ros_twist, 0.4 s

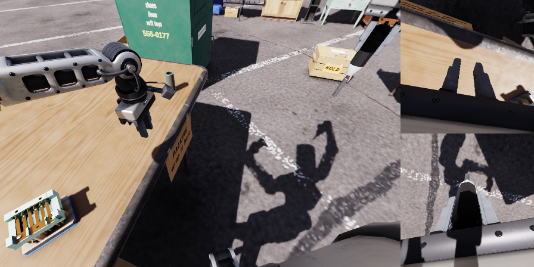R 460 -586 300, 0 0 -100, 75 66 0, 33. L 488 45 122, 0 0 -100, -89 46 0, 23. Base. Head -15 49. Camera 116 -21 499, 63 -17 -76, -26 -97 0

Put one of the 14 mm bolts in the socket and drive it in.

right_twist: {linear: {x: 0.014, y: 0.011, z: -0.002}, angular: {x: -0.01, y: 0.01, z: 0.04}}
right_gripper: {position: 0.000}
left_twist: {linear: {x: -0.002, y: 0.013, z: 0.001}, angular: {x: 0.00, y: 0.02, z: 0.03}}
left_gripper: {position: 0.023}
cmd_vel: {linear: {x: 0.000, y: 0.000}, angular: {z: 0.634}}
head: {pan: 0.00, tilt: 0.00}
